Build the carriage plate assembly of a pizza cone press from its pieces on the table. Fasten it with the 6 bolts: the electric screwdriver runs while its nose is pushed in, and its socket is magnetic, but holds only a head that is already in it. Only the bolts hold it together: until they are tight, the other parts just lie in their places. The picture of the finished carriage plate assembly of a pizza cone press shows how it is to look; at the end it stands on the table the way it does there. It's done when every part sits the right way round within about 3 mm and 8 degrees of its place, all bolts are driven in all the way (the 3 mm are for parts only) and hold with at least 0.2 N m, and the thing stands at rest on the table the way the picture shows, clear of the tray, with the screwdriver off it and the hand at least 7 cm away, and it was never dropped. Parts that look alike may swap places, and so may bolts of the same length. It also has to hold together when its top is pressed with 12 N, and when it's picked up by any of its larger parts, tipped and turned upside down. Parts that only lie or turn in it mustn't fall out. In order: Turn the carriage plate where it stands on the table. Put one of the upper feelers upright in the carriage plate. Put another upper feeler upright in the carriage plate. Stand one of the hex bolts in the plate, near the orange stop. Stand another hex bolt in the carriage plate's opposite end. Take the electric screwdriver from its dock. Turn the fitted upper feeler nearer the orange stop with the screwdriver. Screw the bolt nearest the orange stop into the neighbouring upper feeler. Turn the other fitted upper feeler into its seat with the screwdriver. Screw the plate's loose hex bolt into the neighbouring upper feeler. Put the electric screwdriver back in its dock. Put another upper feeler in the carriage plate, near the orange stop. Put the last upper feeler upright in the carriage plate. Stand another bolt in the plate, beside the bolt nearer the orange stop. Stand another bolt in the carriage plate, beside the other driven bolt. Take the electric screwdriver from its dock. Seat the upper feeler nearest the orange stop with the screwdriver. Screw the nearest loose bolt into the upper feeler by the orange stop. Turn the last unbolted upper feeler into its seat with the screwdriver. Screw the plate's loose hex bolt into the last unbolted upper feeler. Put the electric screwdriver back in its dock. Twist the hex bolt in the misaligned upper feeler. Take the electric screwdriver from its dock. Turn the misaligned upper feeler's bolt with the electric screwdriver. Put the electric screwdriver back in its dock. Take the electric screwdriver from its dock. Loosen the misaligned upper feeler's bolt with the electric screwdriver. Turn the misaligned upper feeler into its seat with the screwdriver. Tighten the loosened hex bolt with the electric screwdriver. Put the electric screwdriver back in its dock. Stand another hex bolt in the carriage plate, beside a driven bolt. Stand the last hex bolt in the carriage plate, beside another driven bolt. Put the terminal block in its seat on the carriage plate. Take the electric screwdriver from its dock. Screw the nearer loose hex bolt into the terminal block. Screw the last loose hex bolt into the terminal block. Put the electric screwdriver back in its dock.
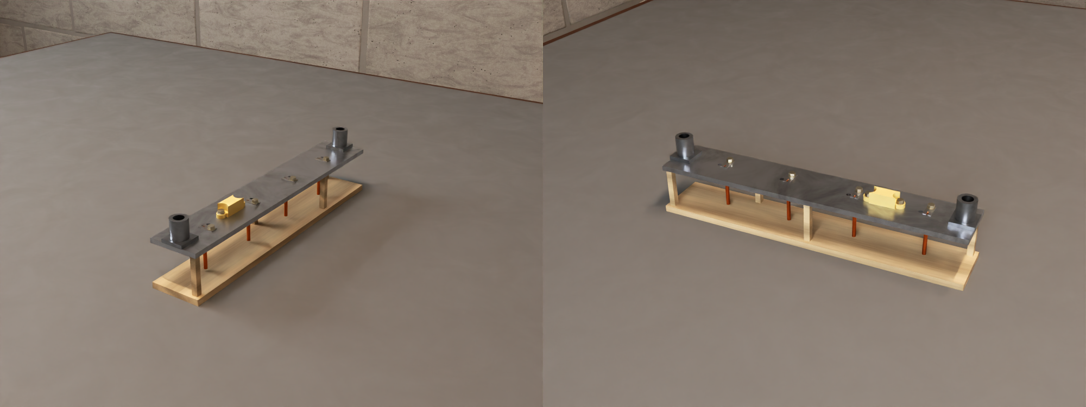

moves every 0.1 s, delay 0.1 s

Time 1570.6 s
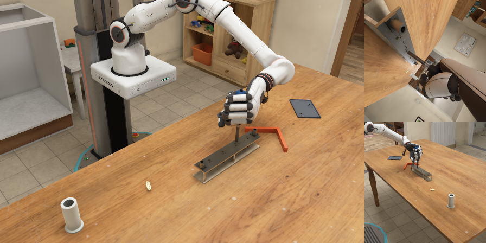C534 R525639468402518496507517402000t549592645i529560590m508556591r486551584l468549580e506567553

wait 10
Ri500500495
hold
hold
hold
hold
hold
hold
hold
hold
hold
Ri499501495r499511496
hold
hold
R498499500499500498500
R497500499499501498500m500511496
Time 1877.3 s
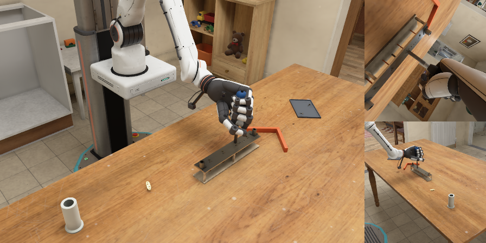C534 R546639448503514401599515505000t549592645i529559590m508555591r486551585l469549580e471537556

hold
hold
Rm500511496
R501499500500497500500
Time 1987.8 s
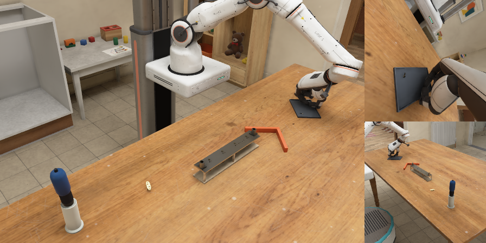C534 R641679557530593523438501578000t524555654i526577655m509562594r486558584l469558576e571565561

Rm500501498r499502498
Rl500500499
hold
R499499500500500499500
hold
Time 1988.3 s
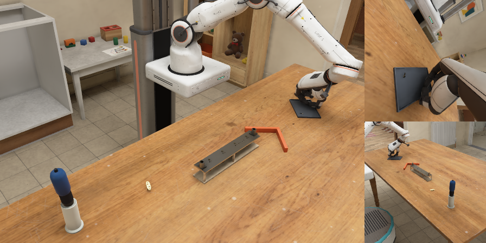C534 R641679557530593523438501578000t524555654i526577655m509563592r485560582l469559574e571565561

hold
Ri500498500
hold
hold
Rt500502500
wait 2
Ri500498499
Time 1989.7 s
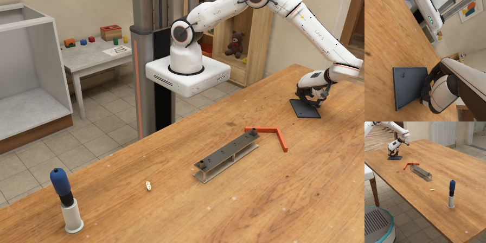C534 R641677557531592523438502578000t524558654i526576656m509563591r485560582l469558574e570564561

R499491500
R499494500
hold
hold
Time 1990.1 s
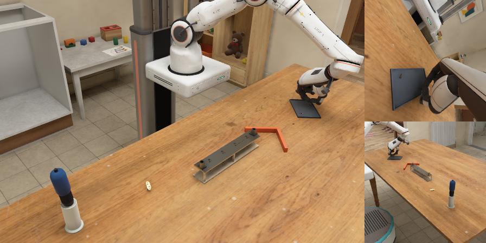C534 R641675557531592523438502578000t524558654i526576656m509563591r485560582l469558574e569563562

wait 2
R500498500
R502497502
R504495505
R506494508
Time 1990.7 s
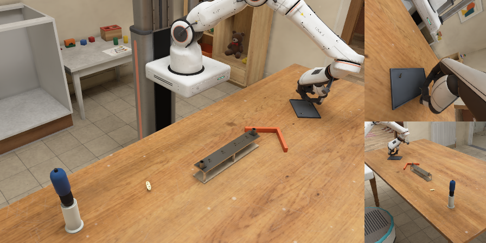C534 R642674557531592523438502578000t524558654i526576656m509563591r485560582l469558574e570563562

R507493508
R505494506
R503496503
R501498501
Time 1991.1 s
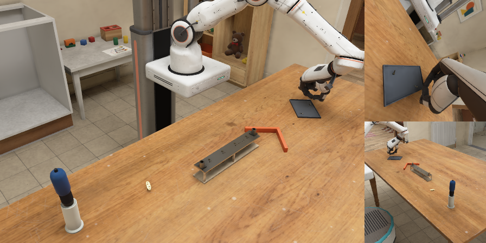C534 R645672560531592523438502578000t524558654i526576656m509563591r485560582l469558574e571563564

hold
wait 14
Rm500500501l501500501
Rt500498500i500502500m500501505r500498504l501498503
Rt500494501i499505501m500499506r500498509l501498504
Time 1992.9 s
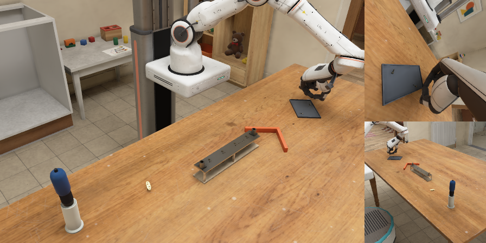C534 R645672560531592523438502578000t524558654i526576656m509563592r485560582l469558574e571563564

Rt500494501i499506501m500499511r500499506l501498508
Rt500495501r500500503
Rt500498500m499500507r500500503l500499505
hold
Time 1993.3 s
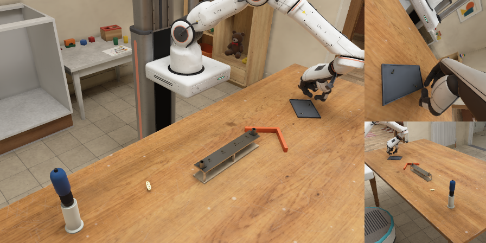C534 R645672560531592523438502578000t524552655i526582657m509561602r486558589l470556582e571563564

Rr500500503l500500502
Rr500500502
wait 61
R499497500
R499493501
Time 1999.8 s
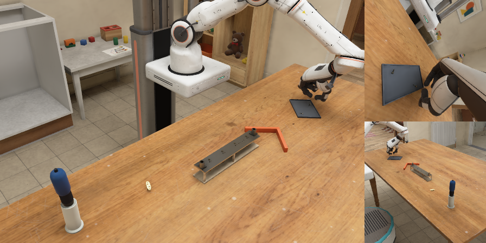C534 R645672560531592523438502578000t524551654i526583657m509561605r486558593l469556585e571563564

R498491501500503501500
R498493500500510502500
R498496499500515502500t500499500i500501500
R498497499501517502500
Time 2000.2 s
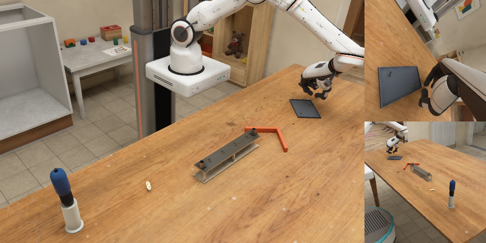C534 R645669560531593520443501582000t524551654i526583657m509561605r486558593l469556585e569561564

R498498500501517503500
R498499500501517504500
R498499499501518504500
R498499498500518503500
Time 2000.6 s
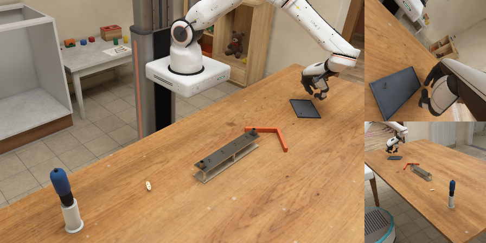C534 R645669560530594513467498594001t524550654i526584657m508562605r486558593l469556585e565556564

R498499498500518503500t500499500
R497499499501518503500
R497499500501518503500i499501499
R498499499501517503500
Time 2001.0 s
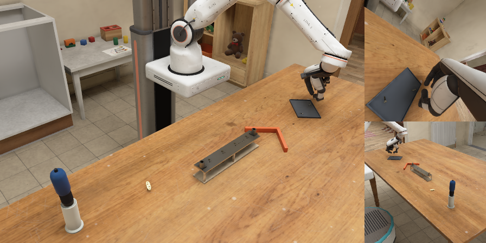C534 R645669559527596505495496600002t524550654i526584657m508562605r486558593l469556585e561552564

R498499499501517503500i500501500
R499500498501518504500
R498500499501518504500t500499500
R498499499501517503500
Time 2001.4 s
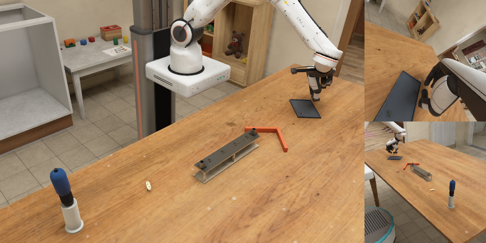C534 R645670558523597501519495598003t524549654i525585656m508562605r486558593l469556585e558548565

R498498499501517503500t500499500
R498498499501518503500
R498499499501518503500
R498499499501518503500
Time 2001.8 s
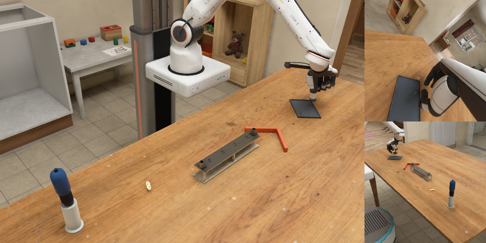C534 R645670556516599497549495587003t524548654i526585657m508562605r486558593l469556585e554544567

R498500499501517503500
R497499499501517503500
R497499499501518503500
R498499499501518502500
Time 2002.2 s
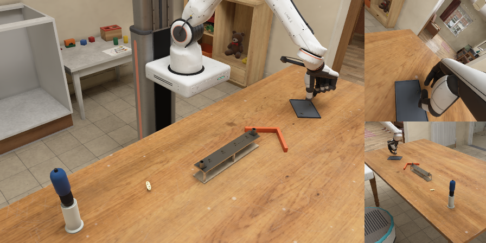C534 R644670555509600496571497570004t524548654i526585657m508562605r486558593l469556585e550541570

R498499499501517502500
R498500498501517502500
R497500498501518502500
R497500499501518502500
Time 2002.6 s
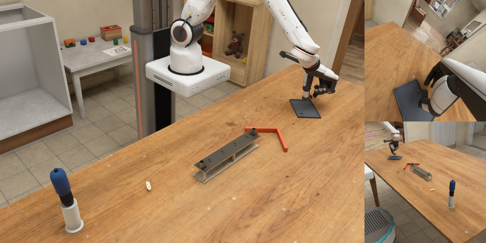C534 R644671554504600497588498548004t524548654i526585657m508562605r486558593l469556585e547538573

R497499499501518502500
R497500499500518502500
R498500499500516501500
R498502500500514501500
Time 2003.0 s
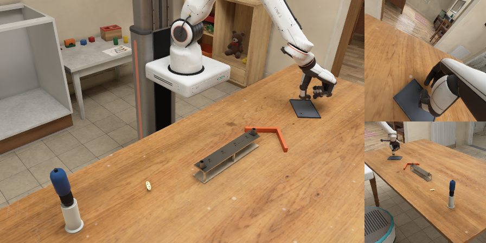C534 R643671553499600498598501521004t524548654i526585657m508562605r486558593l469556585e545535576

R499503500500510501500
R499504500
R499503500
hold
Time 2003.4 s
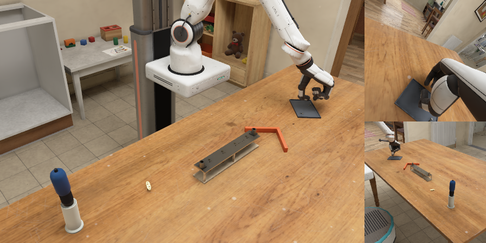C534 R642673552498600499600502506004t524548654i526585657m508562605r486558593l469556585e544535578

R499499500
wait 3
R499500500
R499501500
R499503499
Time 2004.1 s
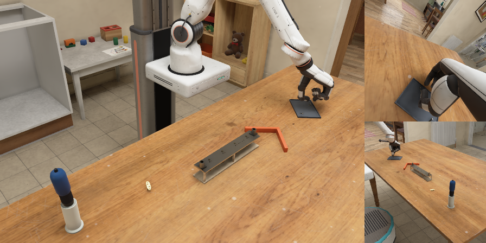C534 R642674552498600499600502507004t524548654i526585657m508562605r486558593l469556585e545535578

R499505499500501499500
R499506499
R499506499
R499506499
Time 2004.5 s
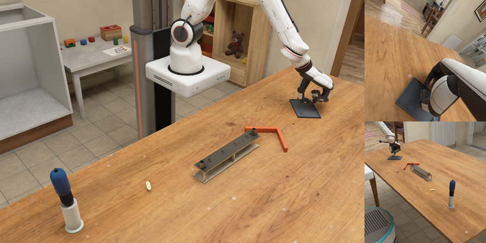C534 R642676552498600499600502506004t524548654i526585657m508562605r486558593l469556585e546536577

R499505499
R499503499
R498501500
R498500500
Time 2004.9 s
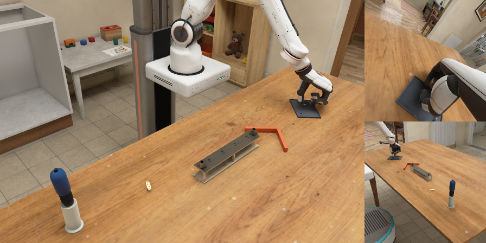C534 R642679552498600499600502506004t524548654i526585657m508562605r486558593l469556585e548537576

hold
Ri499501500
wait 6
R498500500
R497500500
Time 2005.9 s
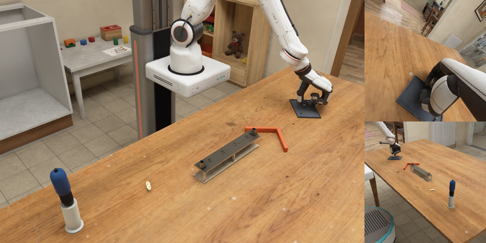C534 R642679552498600499600502506004t524548654i525585656m508562605r486558593l469556585e548537576

R496499500
R495499500
R495500500
R496500500
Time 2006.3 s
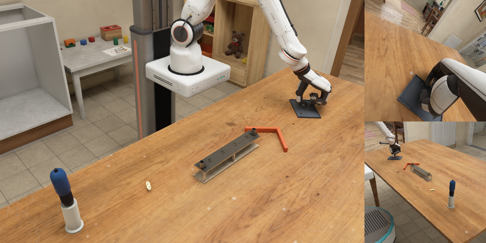C534 R641679551498600499600502506004t524548654i525586656m508562605r486558593l469556585e547537576

R496499499
R496499499
R496499500501499500500
R496499500
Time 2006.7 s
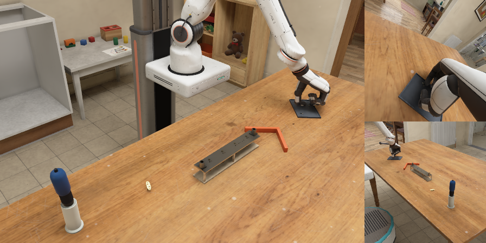C534 R640679551498600499600502506004t524548654i525586657m508562605r486558593l469556585e546537576

R496499500500500500500
R496499500
R496499500
R496500500
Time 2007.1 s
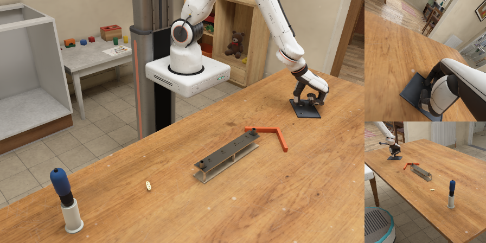C534 R638679551498600500600502506004t524548654i525586657m508562605r486558593l469556585e546536576

R497500500
hold
hold
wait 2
R499498500
